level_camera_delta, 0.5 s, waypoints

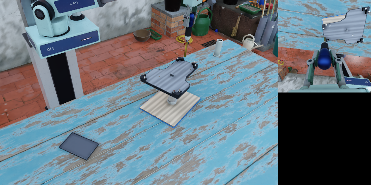R 229 475 1057, -1 100 2, -72 1 -70, 34. Base. Camera 878, 0 65 76, 100 0 0

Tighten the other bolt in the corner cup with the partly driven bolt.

R494504508501501499466 B500500500
